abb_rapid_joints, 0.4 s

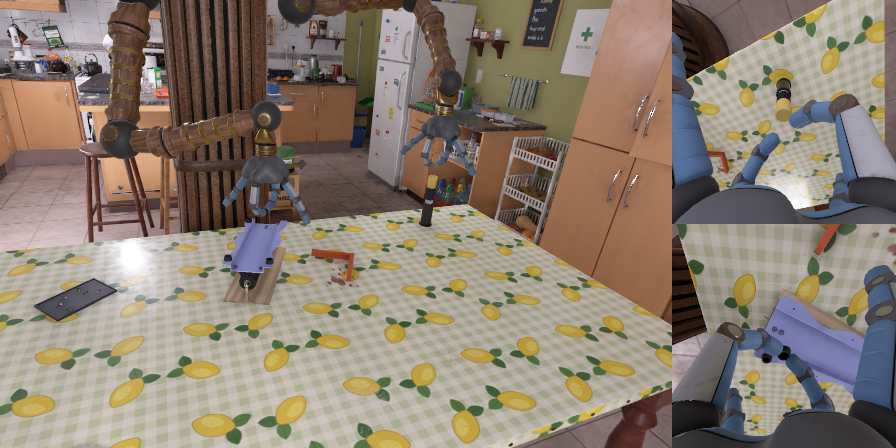R joints 32 30 -89 110 32 -109 110, 463 39 897, -2 -2 -100, 74 -67 0, 14, tips 0 -16 163, 131 0 168, 0 17 163, -132 0 169. L joints 93 101 -128 109 89 -51 -58, 408 664 987, 0 0 -100, -34 94 0, 28, tips 0 24 163, 146 0 158, 0 -24 163, -146 0 158. Torso joints 498. Base. Camera 1577 -231 1394, -83 37 -42, 38 92 6
T_ROB_R: MoveAbsJ [32.2,30.0,-89.4,110.2,32.0,-108.6,109.9], vmax, fine, tool0;
T_ROB_R: g_MoveTo 13.7;
T_ROB_R: Set_thumb [0.0,-16.1,162.6];
T_ROB_R: Set_index [131.5,-0.3,168.3];
T_ROB_R: Set_middle [0.1,17.2,162.9];
T_ROB_R: Set_ring [-131.8,0.1,169.0];
T_ROB_L: MoveAbsJ [93.4,100.9,-128.1,108.7,88.8,-50.7,-57.9], vmax, fine, tool0;
T_ROB_L: g_MoveTo 27.6;
T_ROB_L: Set_thumb [0.0,23.5,162.5];
T_ROB_L: Set_index [145.6,-0.3,157.6];
T_ROB_L: Set_middle [-0.4,-23.7,162.8];
T_ROB_L: Set_ring [-145.7,0.2,157.8];
Set_torso [498.2];
Set_base [0.0,0.0,0.0];

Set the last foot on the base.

T_ROB_R: MoveAbsJ [21.7,30.7,-83.4,103.0,31.7,-104.3,118.8], vmax, fine, tool0;
T_ROB_R: g_MoveTo 0.0;
T_ROB_R: Set_thumb [0.0,-14.3,160.9];
T_ROB_R: Set_index [131.5,-0.3,168.2];
T_ROB_R: Set_middle [0.3,14.3,161.1];
T_ROB_R: Set_ring [-137.5,0.0,164.1];
T_ROB_L: MoveAbsJ [93.5,101.0,-128.0,108.9,88.8,-50.6,-57.8], vmax, fine, tool0;
T_ROB_L: g_MoveTo 27.4;
T_ROB_L: Set_thumb [0.0,23.3,161.8];
T_ROB_L: Set_index [145.7,-0.3,157.5];
T_ROB_L: Set_middle [-0.4,-23.1,162.3];
T_ROB_L: Set_ring [-145.4,0.2,158.4];
